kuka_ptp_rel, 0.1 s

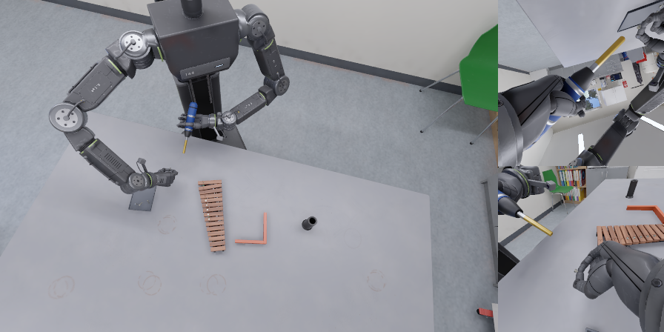R joints 68 66 -111 91 137 -54 -49, 337 -266 75, -64 22 -74, 50 85 -18, 0, tips 15 34 90, 16 44 92, 6 37 55, -8 35 49, -18 34 44. L joints 13 25 -71 110 -63 35 -69, 216 -155 207, 3 -80 60, 52 53 67, 0, tips 14 -48 101, 18 -59 104, 4 -34 103, -10 -49 102, -23 -48 90. Torso joints 776. Base. Camera 851 -162 1137, -35 19 -92, 38 92 5

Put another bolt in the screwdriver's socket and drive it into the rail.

L: PTP_REL {A1 0.22, A2 -0.66, A3 -1.03, A4 -0.12, A5 -1.27, A6 -0.56, A7 0.40}
